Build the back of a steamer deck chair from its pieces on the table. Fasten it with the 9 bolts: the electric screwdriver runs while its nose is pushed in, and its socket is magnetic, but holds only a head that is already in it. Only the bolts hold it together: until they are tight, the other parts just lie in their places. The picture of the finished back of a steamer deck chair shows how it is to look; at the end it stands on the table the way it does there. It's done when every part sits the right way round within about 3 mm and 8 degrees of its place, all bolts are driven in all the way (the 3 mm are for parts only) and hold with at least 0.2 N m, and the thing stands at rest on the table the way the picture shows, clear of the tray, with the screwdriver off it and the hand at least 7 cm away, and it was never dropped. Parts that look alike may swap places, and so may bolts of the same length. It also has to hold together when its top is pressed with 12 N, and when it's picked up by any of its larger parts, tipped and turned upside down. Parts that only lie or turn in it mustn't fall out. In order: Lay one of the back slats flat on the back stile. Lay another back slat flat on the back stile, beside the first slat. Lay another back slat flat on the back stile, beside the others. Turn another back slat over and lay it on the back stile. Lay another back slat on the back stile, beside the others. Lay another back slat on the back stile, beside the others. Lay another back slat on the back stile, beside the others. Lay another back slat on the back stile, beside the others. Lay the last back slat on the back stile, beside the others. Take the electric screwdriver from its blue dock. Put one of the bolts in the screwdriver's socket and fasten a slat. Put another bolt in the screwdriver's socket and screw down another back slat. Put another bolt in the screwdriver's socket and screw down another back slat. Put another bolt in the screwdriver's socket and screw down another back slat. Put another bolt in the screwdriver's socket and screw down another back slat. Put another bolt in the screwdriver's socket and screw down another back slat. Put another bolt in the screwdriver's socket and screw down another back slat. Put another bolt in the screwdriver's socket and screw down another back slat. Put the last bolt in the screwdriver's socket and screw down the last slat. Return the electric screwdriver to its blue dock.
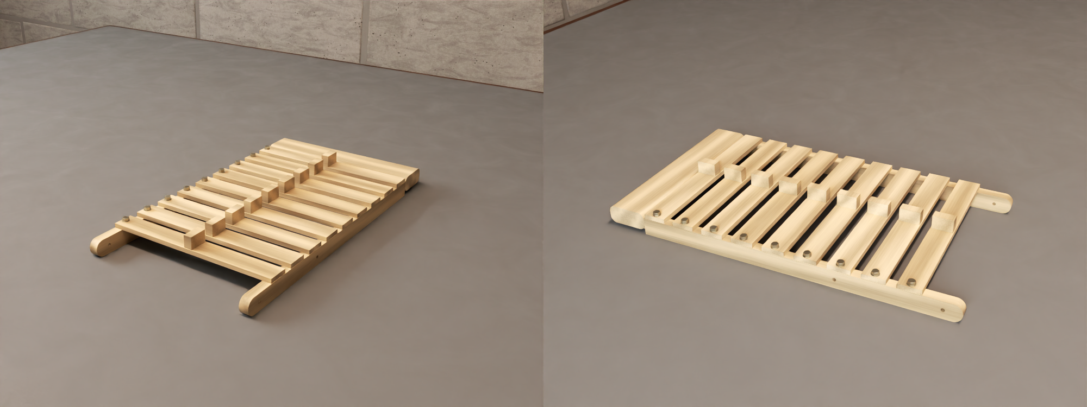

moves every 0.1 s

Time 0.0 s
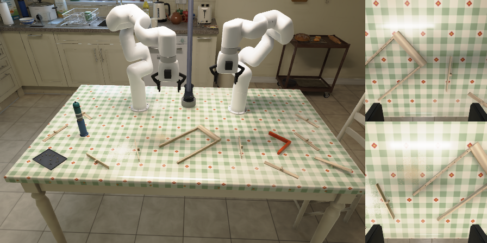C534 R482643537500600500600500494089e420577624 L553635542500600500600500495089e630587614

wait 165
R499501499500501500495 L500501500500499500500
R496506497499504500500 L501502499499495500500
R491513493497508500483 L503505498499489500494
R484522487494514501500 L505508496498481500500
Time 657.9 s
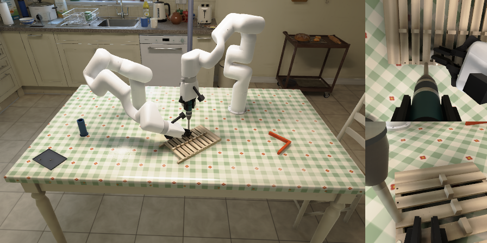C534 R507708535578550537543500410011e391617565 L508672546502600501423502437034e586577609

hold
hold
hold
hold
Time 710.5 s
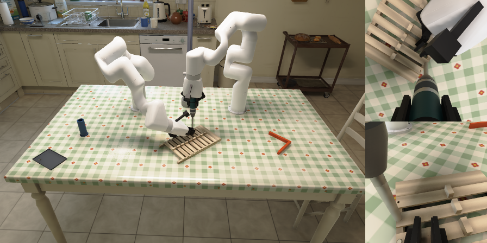C534 R513708539579550537543499410011e413601567 L513671550501600500405501532034e590577616

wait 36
L500502500
hold
L500503500
hold
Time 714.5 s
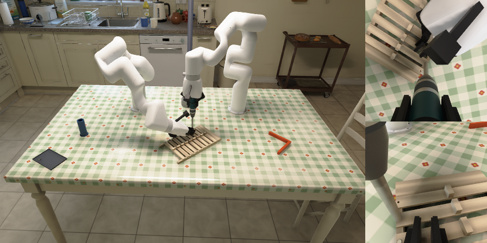C534 R513708539579550537543499410011e413601567 L513671550502600501405502532034e590577615

L500503500
L500503500
hold
L500503500
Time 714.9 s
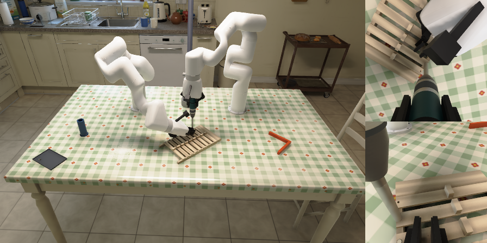C534 R513708539579550537543499410011e413601567 L513671550502600501405502532034e590577615

hold
L500503500
L500503500
hold
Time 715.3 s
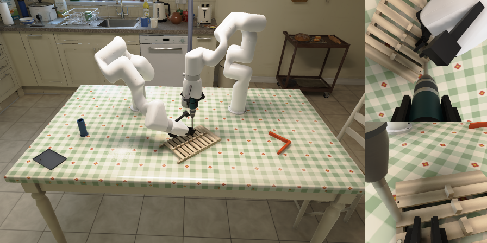C534 R513708539579550537543499410011e413601567 L513671550502600501405502532034e590577615

L500503500
hold
L500504500
hold
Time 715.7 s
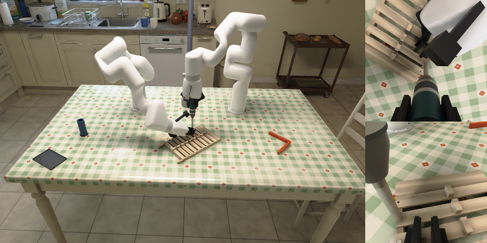C534 R513708539579550537543499410011e413601566 L513672550502600501405502532034e590577615

L500503500
hold
hold
hold
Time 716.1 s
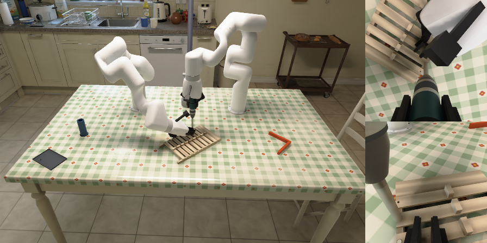C534 R513708539579550537543499410011e413601566 L513672550502600501405502532034e590577615

L500503500
hold
hold
hold
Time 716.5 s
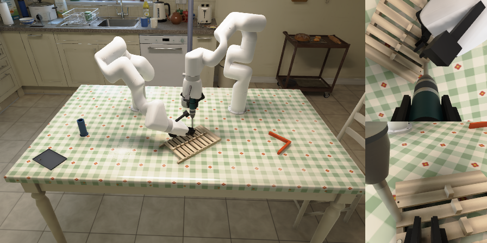C534 R513708539579550537543499410011e413601567 L513672550502600501405502532034e590577615

L500503500
hold
hold
L500503500
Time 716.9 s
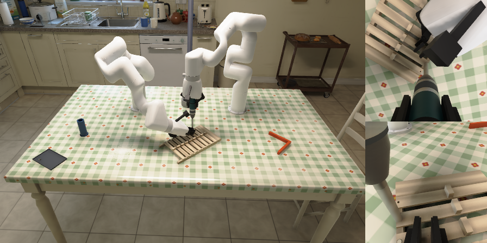C534 R513708539579550537543499410011e413601567 L513672550502600501405502532034e589577614

hold
hold
hold
L500503500
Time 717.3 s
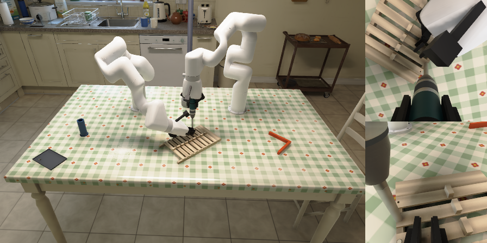C534 R513708539579550537543499410011e413601567 L513672550502600501405502532034e589577614

hold
hold
L500503500
hold
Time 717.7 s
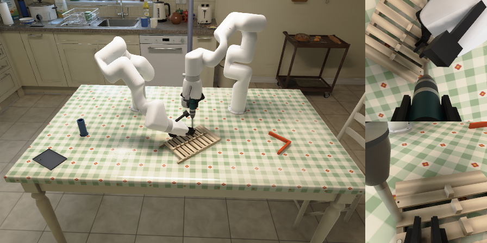C534 R513708539579550537543499410011e413601567 L513672550502600501405502532034e589577614

hold
L500503500
hold
hold
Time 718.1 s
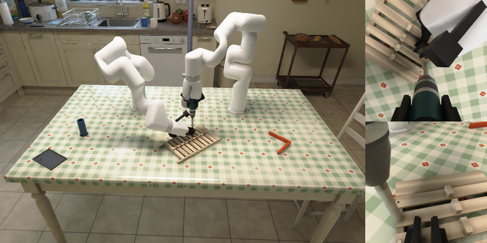C534 R513708539579550537543499410011e413601567 L513672550502600501405502532034e589577614

hold
hold
hold
hold
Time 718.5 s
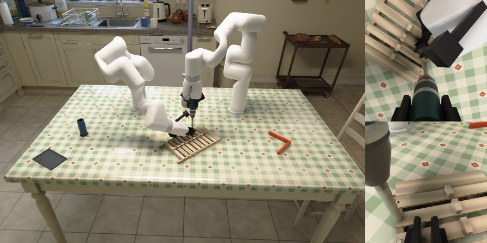C534 R513708539579550537543499410011e413601567 L513672550502600501405502532034e589577614

hold
L500500500
L500496500
L500494500
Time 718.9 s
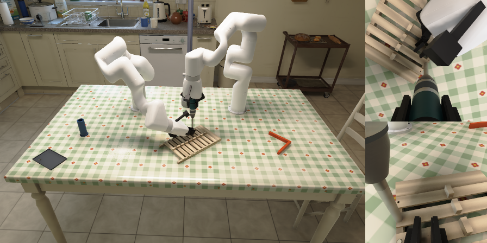C534 R513708539579549537543499410011e413601567 L513672550502600500405502532034e590577615

L500492500
L499489499
L499489499
L500491500
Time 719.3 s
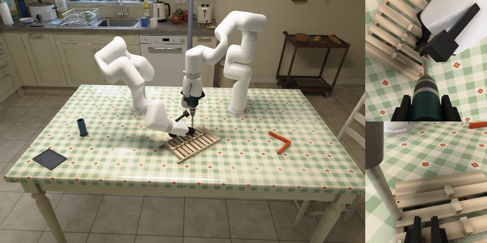C534 R513708539579549537543499410011e413601567 L513668550502600501405502532034e590577616

L500489500
R500500501 L500487499
R500496500 L500486499
R499491500 L499489500
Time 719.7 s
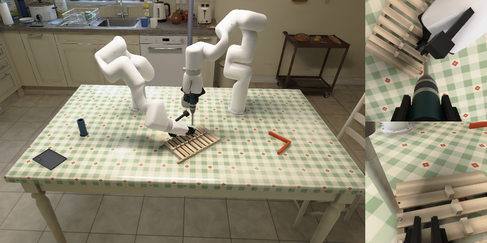C534 R513707540578550537543500410011e414601567 L513663549502600500405501532034e591577617

R497486498 L500494501
R497489499 L500498500
R499494499
hold
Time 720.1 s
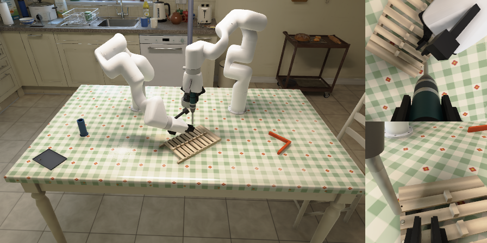C534 R512704539578550537543500410011e414598570 L513663550502600500405502532034e591577617

hold
Re488507497 Le497501505
hold
hold
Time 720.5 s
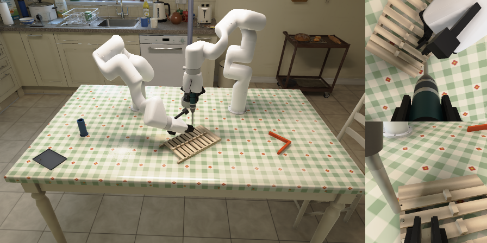C534 R512703539578550537543500410011e410599569 L513663550502600500405502532034e590577618

R501499500500500500500
hold
hold
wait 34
R498499499 L500498500
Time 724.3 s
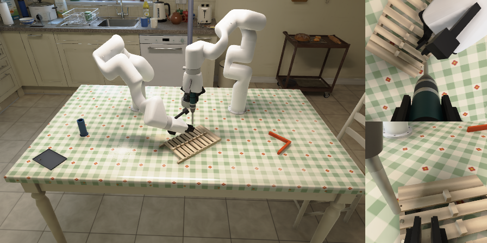C534 R512703539578550537543500410011e411599569 L513663550502600500405502532034e590577618

R494496497 L500496500
R487492493 L500492500
R478488489499501502500 L501488500
R468487484499502503500 L501485500
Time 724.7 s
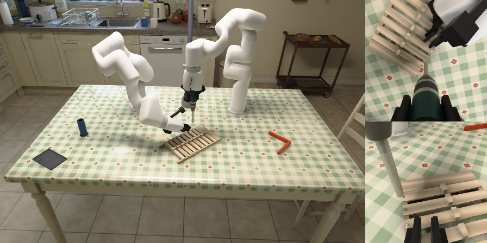C534 R504700536578552535541500409011e409596573 L513659550502600500405501532034e591577619

R461489482498503505500 L500483500
R454493479497504507500 L501482499
R454495480496504509500 L503482499
R455498481497504510500 L507486497
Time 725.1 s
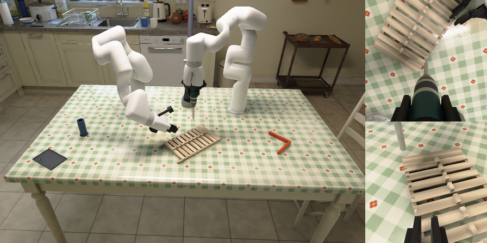C534 R486697528573562528536500407011e409589583 L514653549502600500405501532034e592577621

R452498478497505510500 L514490495499500501500
R451498479497505509500 L520497492
R453498480496504510500 L520505493500500501500
R453498481497504510500 L516510495
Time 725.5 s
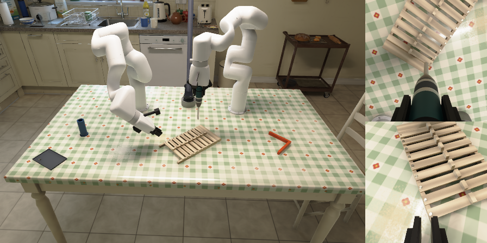C534 R465696519565573520529500404011e411585589 L522653546500600500405500532034e594578624

R454498484497505510500 L508510497
R453499487497505510500 L502506499
R452498488497505510500
R452499491498504510500
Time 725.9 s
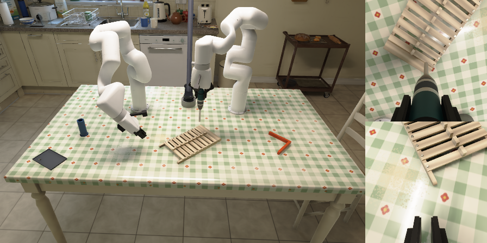C534 R444695515555582512522500402011e412583593 L523655546500600500405500532034e594578625

R451499493498504510500
R452500495498505510500
R451500496498505510500
R450499496498505511500
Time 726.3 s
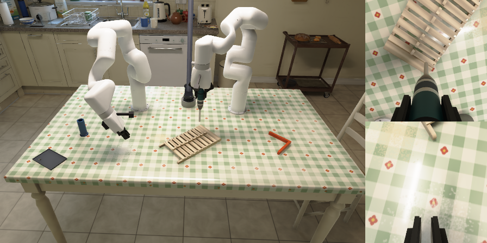C534 R423695513544590506515500401011e413582596 L523655546500600500405500532034e594578625

R450498498499505511500
R449496497498505511500
R449496495498505511500
R449497493499505511500
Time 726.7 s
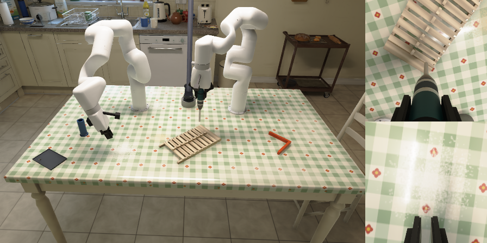C534 R401694511529596502507499400011e412582598 L523655546500600500405500532034e594578625

R448497491500506511500
R450498489500506510500
R450499487500506510500
R451502488500508510500
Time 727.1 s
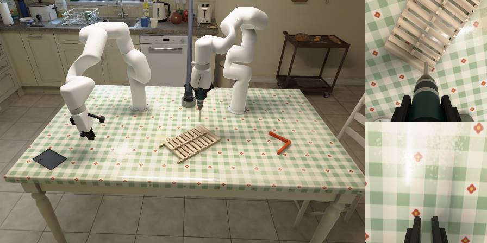C534 R380693507515599500498500400011e407584595 L523655546500600500405500532034e594578625

R451504487500510509500
R451506488500511508500
R452507489501511508500
R451507489501511508500
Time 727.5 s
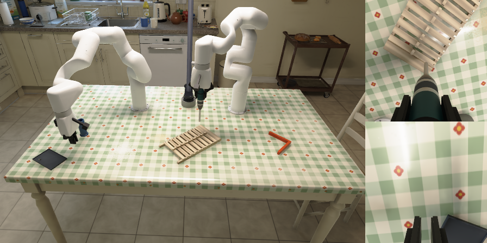C534 R358695502503600500482500402011e401589590 L523655546500600500405500532034e594578625

R452507489501511508500
R453507490501512508500
R453506489502512508500
R452506490502511507500
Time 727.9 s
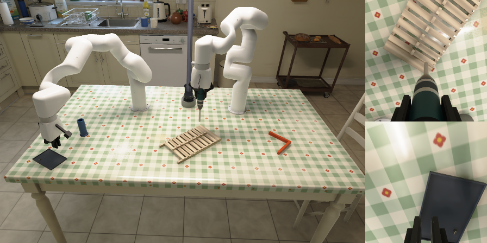C534 R337698499492600503465500406011e394596582 L523655546500600500405500532034e594578625

R452505489502511507500
R454506489503511507500
R461509489504510508500
R469512492504508509500
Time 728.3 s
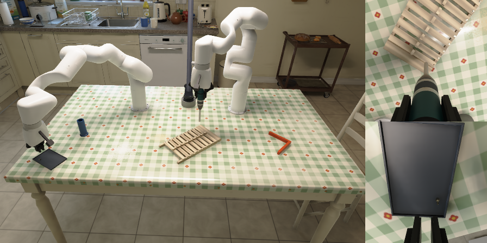C534 R319702495483598510451501413011e388609573 L523655546500600500405500532034e594578625

R481515493504504510500
R489515496504502509500
R497513497503501507500
R499508500502500505500
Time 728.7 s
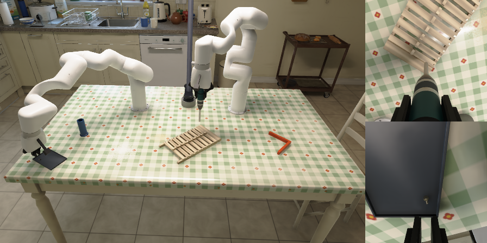C534 R314707494473595516448500415011e388616567 L523655546500600500405500532034e594578625

hold
hold
R499499500
hold
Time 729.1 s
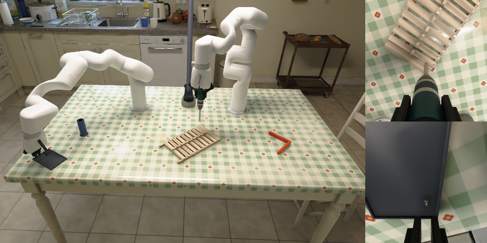C534 R315708493472594516448499414011e389616567 L523655546500600500405500532034e594578625

hold
hold
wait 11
R500501500500500500503
R501503500500501500503
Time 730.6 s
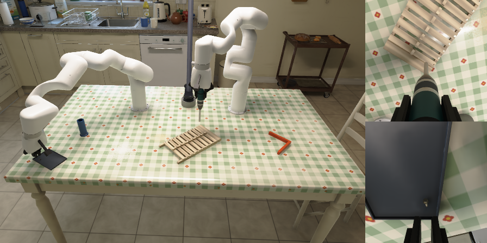C534 R315708493472595516448499414014e389616567 L523655546500600500405500532034e594578625

R501506500501501500497
R501506500
R500505500
R500505500
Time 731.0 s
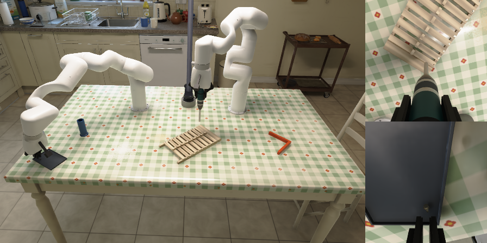C534 R315710493472594517448500415007e389618566 L523655546500600500405500532034e594578625

R500506501
R500505501
R500503500
R500503500
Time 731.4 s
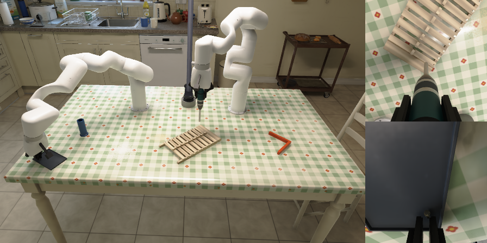C534 R315712494472594517448500415007e389618566 L523655546500600500405500532034e594578625

R500502500
R500501500
R500501500
R500502500
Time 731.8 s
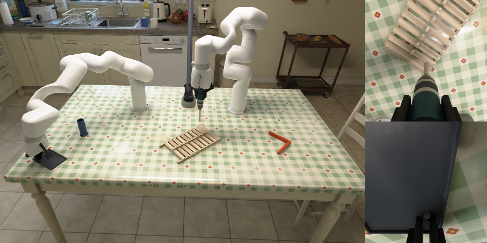C534 R315713494472594517448500415007e388619566 L523655546500600500405500532034e594578625

hold
R500500500
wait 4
R500500500500500500495
hold
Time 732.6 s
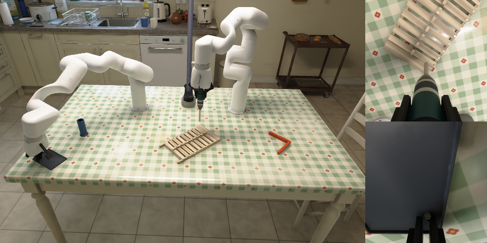C534 R315713494472594517448500415007e388619566 L523655546500600500405500532034e594578625

hold
hold
hold
hold
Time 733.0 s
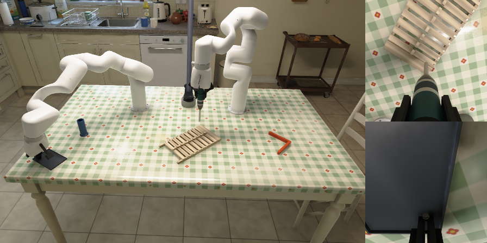C534 R315713494472594517448500415002e388619566 L523655546500600500405500532034e594578625

hold
hold
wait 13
R500497500499500499500
R501492500498500497500
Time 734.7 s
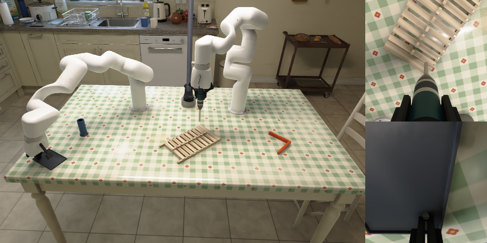C534 R315713494472595517448500415002e388618566 L523655546500600500405500532034e594578625

R502484501497500495500
R506480502496499493500
R515480504496496491500
R526482506496494491500
